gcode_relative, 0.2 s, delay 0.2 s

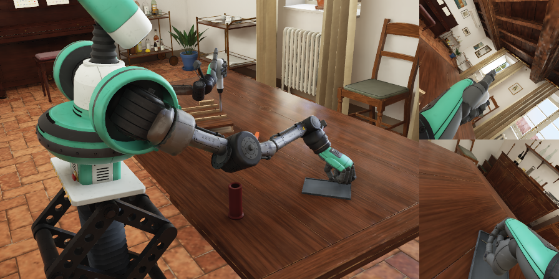R 681 -250 10, 2 -5 -100, 49 -87 5, 0, tips 18 41 105, 19 53 107, 7 44 67, -10 42 60, -22 41 54. L 695 400 287, 96 -18 23, -16 -98 -11, 0, tips 69 -94 79, 21 -34 76, 5 -28 65, -11 -27 61, -26 -30 66. Base. Camera -230 -1033 706, 44 79 -41, 86 -50 -4

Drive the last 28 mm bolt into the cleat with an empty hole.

T1 M100 (thumb) 0.5 1.6 -1.4
T1 M100 (index) 0.1 -1.0 -0.5
